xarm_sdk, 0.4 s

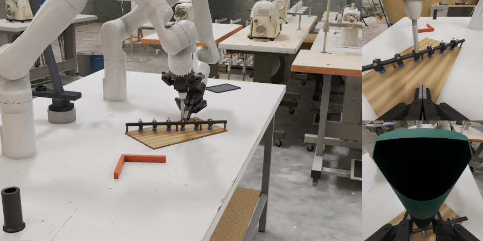R 452 33 925, -19 74 -64, 97 26 1, 30. L 436 138 789, 1 -82 -58, -100 -1 -1, 0. Camera 946 -1486 1326, -30 90 -31, 95 32 1
right.set_servo_cartesian([452.0, 32.5, 925.5, 179.5, -50.1, 105.4])
right.set_gripper_position(302)
left.set_servo_cartesian([435.7, 137.6, 788.9, -179.3, -54.9, -89.8])
left.set_gripper_position(0)

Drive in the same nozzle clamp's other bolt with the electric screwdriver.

right.set_servo_cartesian([452.0, 31.7, 920.3, 179.6, -49.7, 105.2])
right.set_gripper_position(2)
left.set_servo_cartesian([434.3, 137.9, 778.1, -180.0, -53.8, -89.1])
